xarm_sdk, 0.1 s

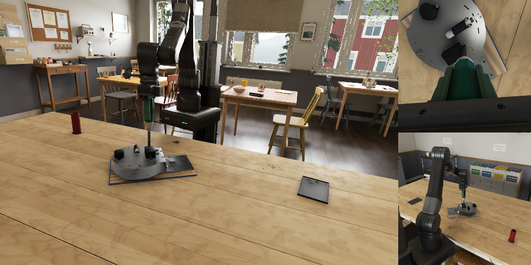R 574 182 970, 0 -1 -100, -91 -41 0, 31. Base. Camera 1214 813 1227, -80 -50 -34, -55 84 5
arm.set_servo_cartesian([574.2, 181.9, 969.9, 180.0, -0.8, -65.5])
arm.set_gripper_position(240)
base.move(0.0, 0.0, 0.0)

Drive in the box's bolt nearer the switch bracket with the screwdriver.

arm.set_servo_cartesian([574.3, 181.6, 967.6, 179.8, -0.7, -65.5])
arm.set_gripper_position(163)
base.move(0.0, -0.2, 0.0)
